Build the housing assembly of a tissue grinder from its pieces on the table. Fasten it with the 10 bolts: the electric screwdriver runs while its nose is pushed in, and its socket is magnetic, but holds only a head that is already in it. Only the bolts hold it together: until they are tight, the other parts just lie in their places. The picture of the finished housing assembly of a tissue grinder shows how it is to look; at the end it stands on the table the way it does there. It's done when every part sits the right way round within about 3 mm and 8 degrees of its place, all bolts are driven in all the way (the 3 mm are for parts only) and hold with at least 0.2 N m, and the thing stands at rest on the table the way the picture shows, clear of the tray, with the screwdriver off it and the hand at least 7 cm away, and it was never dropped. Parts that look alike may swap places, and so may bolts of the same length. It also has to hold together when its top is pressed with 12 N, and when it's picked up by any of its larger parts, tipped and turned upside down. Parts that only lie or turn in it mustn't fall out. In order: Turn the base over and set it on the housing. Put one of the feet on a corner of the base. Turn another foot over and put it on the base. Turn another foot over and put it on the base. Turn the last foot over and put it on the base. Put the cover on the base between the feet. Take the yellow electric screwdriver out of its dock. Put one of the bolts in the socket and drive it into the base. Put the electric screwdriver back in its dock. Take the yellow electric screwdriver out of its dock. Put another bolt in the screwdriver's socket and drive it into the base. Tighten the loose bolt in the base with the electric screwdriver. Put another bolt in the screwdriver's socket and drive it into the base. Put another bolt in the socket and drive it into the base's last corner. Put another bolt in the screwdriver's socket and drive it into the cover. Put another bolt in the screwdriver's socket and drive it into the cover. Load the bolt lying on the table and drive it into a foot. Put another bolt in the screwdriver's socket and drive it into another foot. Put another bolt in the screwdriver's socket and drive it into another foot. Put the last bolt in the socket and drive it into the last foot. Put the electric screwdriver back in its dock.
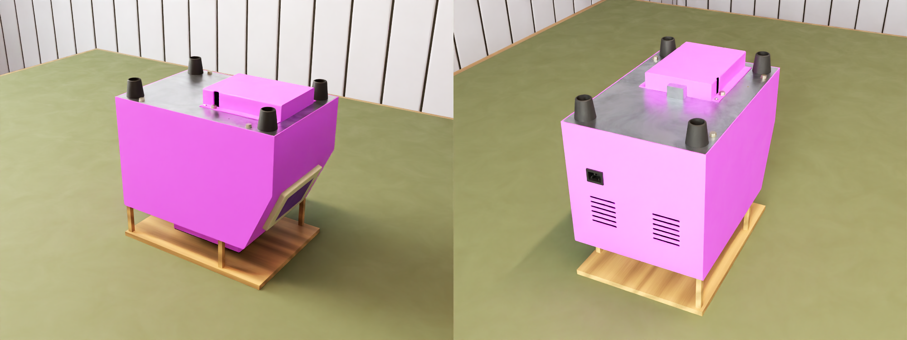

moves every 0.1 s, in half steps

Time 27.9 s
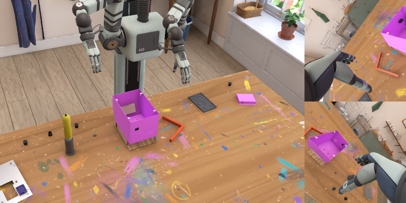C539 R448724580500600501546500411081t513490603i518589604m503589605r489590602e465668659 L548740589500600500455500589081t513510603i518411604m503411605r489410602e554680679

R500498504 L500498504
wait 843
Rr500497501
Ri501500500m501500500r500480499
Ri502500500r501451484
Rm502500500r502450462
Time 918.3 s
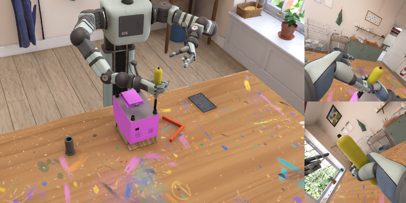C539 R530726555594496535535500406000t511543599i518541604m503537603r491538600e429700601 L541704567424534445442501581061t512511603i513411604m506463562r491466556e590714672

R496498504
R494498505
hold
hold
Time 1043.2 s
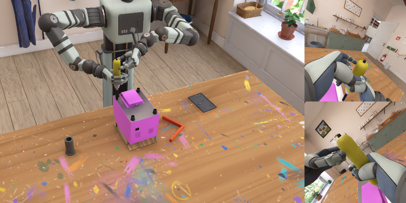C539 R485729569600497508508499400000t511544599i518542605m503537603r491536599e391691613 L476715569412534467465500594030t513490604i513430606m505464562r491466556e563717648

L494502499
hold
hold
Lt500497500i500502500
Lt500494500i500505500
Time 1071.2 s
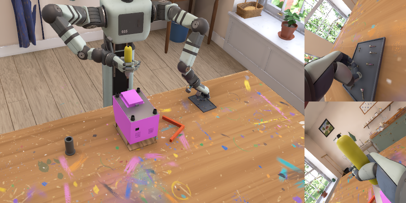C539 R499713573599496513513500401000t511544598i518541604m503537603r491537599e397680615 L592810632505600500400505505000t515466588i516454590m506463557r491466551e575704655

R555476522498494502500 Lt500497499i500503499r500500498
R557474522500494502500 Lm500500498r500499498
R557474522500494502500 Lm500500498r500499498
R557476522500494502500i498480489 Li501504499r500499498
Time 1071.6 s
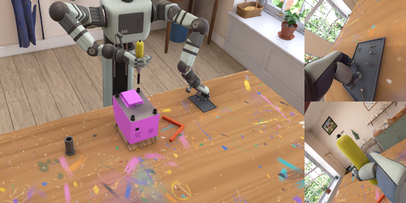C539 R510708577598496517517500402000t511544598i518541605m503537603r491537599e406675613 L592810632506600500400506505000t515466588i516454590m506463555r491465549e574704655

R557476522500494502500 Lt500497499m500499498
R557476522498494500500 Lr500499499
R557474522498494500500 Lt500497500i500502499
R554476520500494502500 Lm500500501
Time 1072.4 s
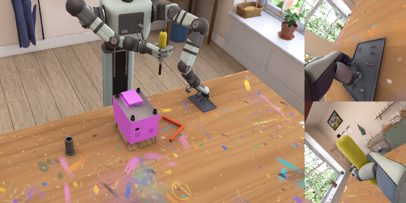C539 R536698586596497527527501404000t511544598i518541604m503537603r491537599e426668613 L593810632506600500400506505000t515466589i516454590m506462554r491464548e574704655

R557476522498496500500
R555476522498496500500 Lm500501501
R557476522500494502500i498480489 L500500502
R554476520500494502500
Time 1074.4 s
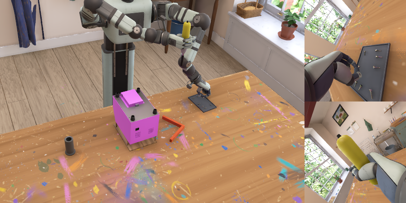C539 R559690594594497535535500406000t511544598i518541604m503537603r491537599e444665617 L593803632505600500400505505000t515466590i516455591m506463553r491464547e575698657

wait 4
Ri498481490
hold
hold
Ri498480489r500500501
hold
hold
Rr500498499
Ri498481490
hold
hold
Ri498480489
hold
hold
hold
Ri498481490
hold
L498494502
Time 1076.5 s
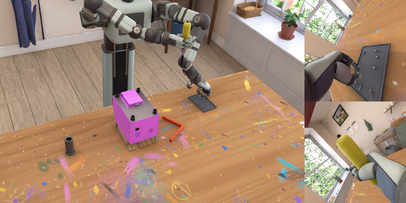C539 R559690594594497535535500406000t511544598i518541605m503537603r490536600e444665617 L593803632505600500400505505000t515466590i516455591m506463553r491464546e575698657

Ri498480489 L498484502
L496470502
Rr501498499 L494458501500502500500e508472515
L494452501500506500500
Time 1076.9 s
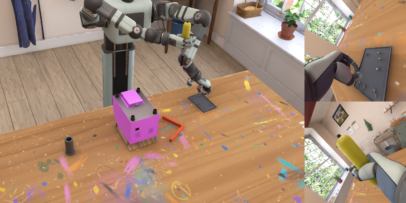C539 R559690594594497535535500406000t511544598i518541604m503537603r490536599e444665617 L593798632505600500400505505000t515466590i516455591m506463553r491464546e576694659

Ri498481490 L492454499500512500500
Rr500499500 L492462497500520500500
Rr499500500 L492476497500528500500
Ri498480489 L494486497500534500500
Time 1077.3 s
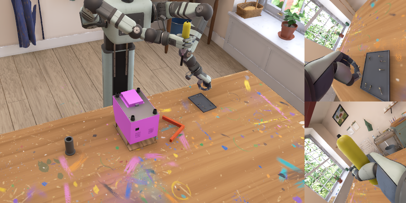C539 R559690594594497535535500406000t511544598i518541605m503537603r490536599e444665617 L591790631505600499402505519000t515466590i516455591m506463553r491464546e578687663

Rr500499500 L495492494500536500500
Rr501498499 L495494494498534500500
L494494497498532500500
Ri498481490 L494492497500530500500
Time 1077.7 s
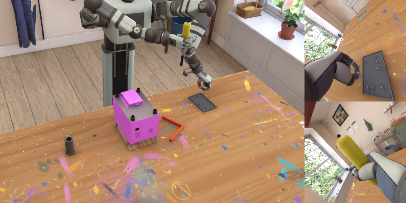C539 R560690594594497535535500406000t511544598i518541604m503537603r491535599e444665617 L591789630505600497410505544000t515466590i516455591m506463553r491464546e582684669

Rr500499500 L494494497500526500500
L496494496500526500500
L496494498500526500500
Ri498480489 L496492496500524500500
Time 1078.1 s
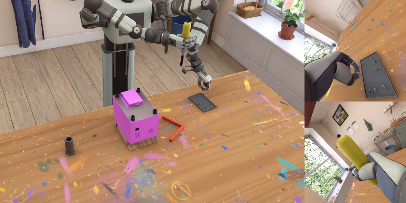C539 R559690594594497535535500406000t511544598i518541605m503537603r490536600e444665617 L590788629504600497421505561000t515466590i516455591m506463553r491464546e586683676

Rr501498499 L494494499500524500500
L494494497498526500500
L494494497498526500500
Rr500499499 L494494497500524500500e520506534
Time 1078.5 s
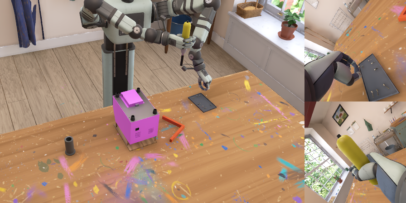C539 R559690594594497535535500406000t511544598i518541604m503537603r491535599e444666617 L589787628504600496432506573000t515466590i516455591m506463553r491464546e590682683

L494494499500524500500
L496494496500524500500
L496494496500524500500
L496494496500524500500
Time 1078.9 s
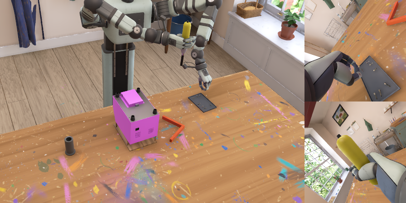C539 R560690594594497535535500406000t511544598i518541604m503537603r491535599e444666617 L589786627503600495446505584000t515466590i516455591m506463553r491464546e593683690

L494492497500526500500
L494494497500524500500
L496494496498522500500
L496492496498520502500
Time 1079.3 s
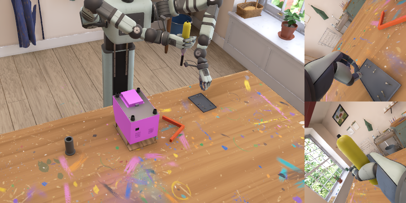C539 R560690594594497535535500406000t511544598i518541604m503537603r491535599e443666617 L588785626502600495462506592000t515466590i516455591m506463553r491464546e595684695

L493490495497516508500
Ri498481490 L491488493497510512500
L491486489496504517500
L488484485494500519500
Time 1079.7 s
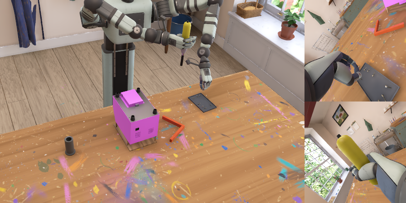C539 R560690594594497535535500406000t511544598i518541605m503537603r491535599e443666617 L587783624493599492471505596000t515466590i516455591m506463553r491464546e596685699

Rr500500501 L488482485494496521500
Ri498480489 L488482485494494523500
Rr500499500 L490482485492496521500
Rr500498499 L489484487492496521500
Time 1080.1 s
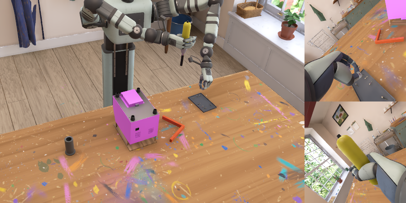C539 R559690594594497535535500406000t511544598i518541604m503537603r490536600e443666617 L584780620477597487468505594000t515466590i516455591m506463553r491464546e597687701

L489486489494496521500
Ri498481490r501497499 L489484487494496521500
L489484487492496519500
L491484487492496519500
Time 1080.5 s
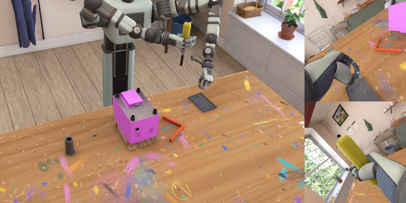C539 R560690594594497535535500406000t511544598i518541605m503537603r491535600e443666617 L582777617463591482464504593000t515465590i516455591m506463553r491464546e598689703

Rr500499499 L491486487494496519500
L489486487492496519500
L489486487492496519500
L489486489492496519500
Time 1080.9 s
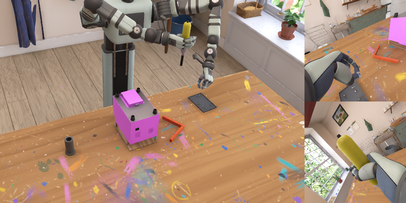C539 R560690594594497535535500406000t511544598i518541605m503537603r491535599e443666617 L580774613451584476461504592000t515465590i516455591m506463553r491464546e599692704

L489486489494496519500
L489486489494496517500
L491488489492498517500
L491486487492498517500
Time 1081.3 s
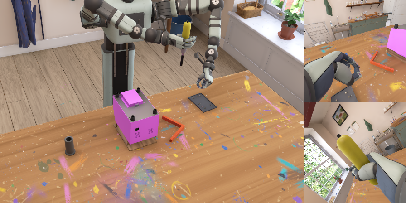C539 R559690594594497535535500406000t511544598i518541605m503537603r491535599e443665617 L578771610441575470458503591000t515465590i516455591m506463553r491464546e600695705

L491488489492496517500
L489486489492496517500
L489488489492496517500
L489488489492496517500
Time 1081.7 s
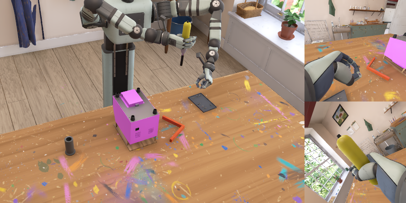C539 R560690594594497535535500406000t511544598i518541605m503537603r491535599e443665617 L576768607433565465455503589000t515465590i516455591m506463553r491464546e601698704

L489486489492496519500
L489486487492498519500
L489488487492498517500
L487488487490496517500
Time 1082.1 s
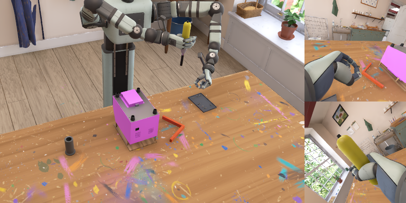C539 R560690594594497535535500406000t511544598i518541605m503537603r491535599e443665617 L573766604425553460453501588000t515465590i516455591m506463553r491464546e601701703

Ri498480489 L489486487490496517500
L489486489490496517500
L487488489492496517500
Rt506519489 L487488487492496517500
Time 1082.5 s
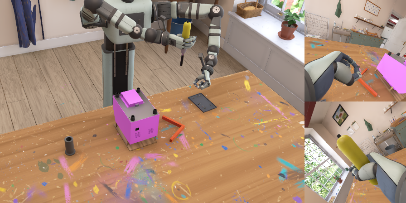C539 R560690594594497535535500406000t511544598i518541604m503537603r491535599e443665617 L571763601420540454450501587000t515465590i516455591m506463553r491464546e601705701

L489486487490496517500
L489486489490498517500
Ri498481490 L489488489490498517500
L487488489490496515500
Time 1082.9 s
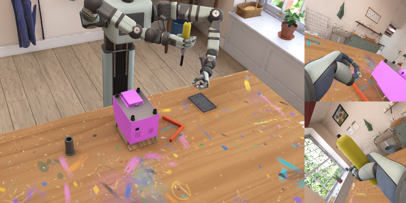C539 R560690594594497535535500406000t511544598i518541604m503537603r491535599e443665617 L569760598417525450449501586000t515465590i516455591m506463553r491464546e601709698

L487488489490496515500
L487488487490496517500
L487488487492496515500
L489488489492498515500
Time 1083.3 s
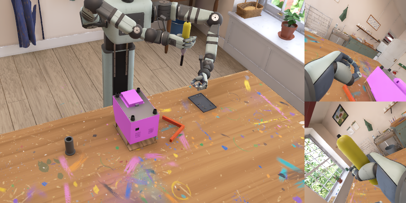C539 R560690594594497535535500406000t511544598i518541605m503537603r491535599e443665617 L567758595416513447446501584000t515465590i516455591m506463553r491464546e600713695

L489488489490498515500
L489490491491496513500
Ri498480489 L489490491491496513500
L487490491491498513500
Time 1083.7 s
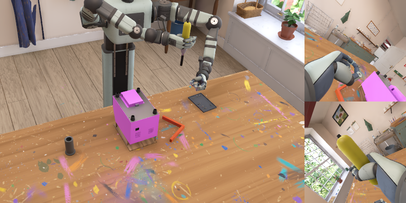C539 R560690594594497535535500406000t511544598i518541604m503537603r491535599e443665617 L565755592417499444444500583000t515465590i516455591m506463553r491464546e599717692

L489490491491498513500
L489490491491498513500
Ri498481490 L489490489491498513500
L491490489491496511500
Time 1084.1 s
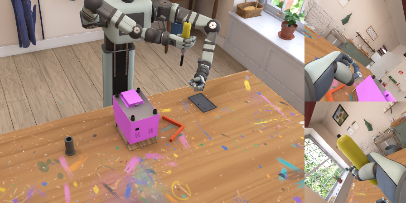C539 R560690594594497535535500406000t511544598i518541604m503537603r491535599e443665617 L564753589418488444443500582000t515465590i516455591m506463553r491464546e598721688

L489490493491496511500
L491492495493498509500
L494494497
Ri498480489 L494496499498500502500
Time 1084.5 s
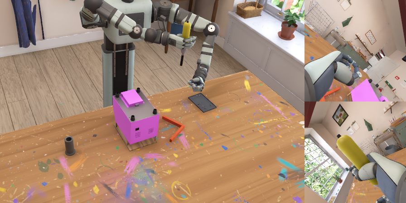C539 R559690594594497535535500406000t511544598i518541605m503537603r491535599e443665617 L562751588420480443442500581000t515465590i516455591m506463553r491464546e596724686

hold
hold
hold
Ri498481490
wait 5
Lt501496498
Ri498480489
hold
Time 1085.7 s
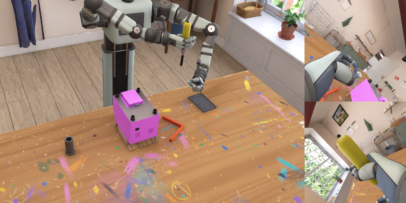C539 R560690594594497535535500406000t511544598i518541604m503537603r491535599e444665617 L562751587420479443442500581000t515466590i516455591m506463553r491464546e596724686

hold
hold
Ri498481490
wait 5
Ri498480489
hold
hold
Rr500498499
Ri498481490
hold
Rr501498499
hold
hold
Ri498480489
Rr500499500
hold
hold
Rr501497499
Ri498481490
hold
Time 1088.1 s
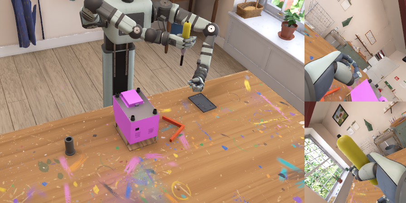C539 R560690594594497535535500406000t511544598i518541605m503537603r491534600e443665617 L562751587420479443442500581000t515466590i516455591m506463553r491464546e596724686

Rt505519489
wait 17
Li501505497
hold
hold
R498498502500498502500t506520487i498480489r499500500
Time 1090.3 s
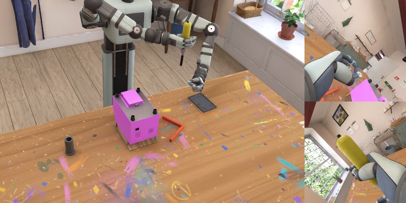C539 R560690594594497535535500406000t511544598i518541605m503537603r491534600e443665617 L562751587420479443442500581000t515466590i516455591m506463553r491464546e596724686

R500506500500496502500
R506516499500494500500r500499500
R512534497500488500500t506520488
R517546494500484500500
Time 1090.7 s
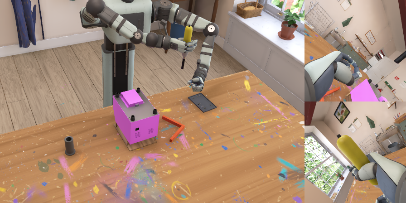C539 R561694594592497540540501408000t511544598i518541604m503537603r490535601e446669615 L562751588420479443442500581000t515466590i516455591m506463553r491464546e596724686

R521554492500482500500
R521554494500480500500
R520552496500480500500
R516548496498484500500
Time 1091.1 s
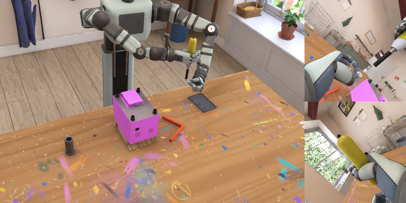C539 R567708592584497554554501416000t511544598i518541604m503537603r490535601e453682610 L562751587420479443442500581000t515466590i516455591m506463553r491464546e596724686

R512536497498488500500
R506520499500492500500
R500506502
hold
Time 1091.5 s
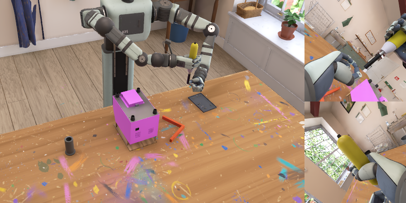C539 R569712592581496558558501419000t511544598i518541604m503537603r490535601e456689608 L562751587420479443442500581000t515466590i516455591m506463553r491464546e596724686

R496496502
hold
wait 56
R498496502
R500498504
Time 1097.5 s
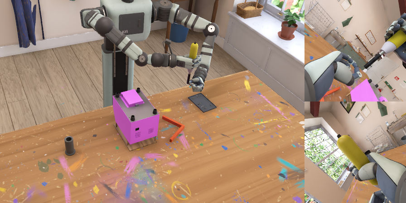C539 R569712592581496558558501419000t511544598i518541604m503537603r490535601e457689608 L562751587420479443442500581000t515466590i516455591m506463553r491464546e596724686

R505498510
R511498513
R515498512
R511500511
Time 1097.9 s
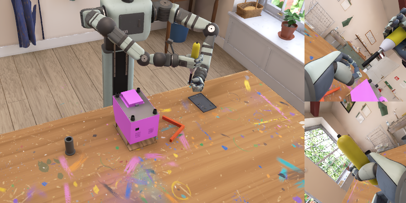C539 R572712594581496558558501419000t511544598i518541604m503537603r490535601e459690609 L562751587420479443442500581000t515466590i516455591m506463553r491464546e596724686

R505500508
R500498504 L496496500
hold
R496498502
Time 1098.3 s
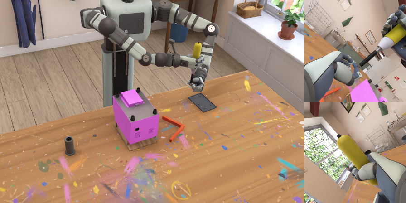C539 R573713594581496558558501419000t511544598i518541604m503537603r490535601e460690609 L562751587420479443442500581000t515466590i516455591m506463553r491464546e596724685

hold
hold
L496498502
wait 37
R494498503
hold
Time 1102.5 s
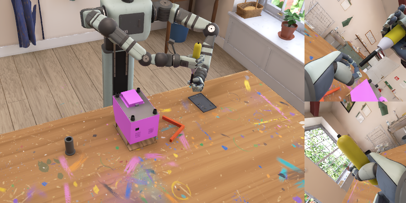C539 R573713594581496558558501419000t511544598i518541604m503537603r490535601e460690609 L562751587420479443442500581000t515466590i516455591m506463553r491464546e596724685

R494498501
R496498500
R496500502
hold
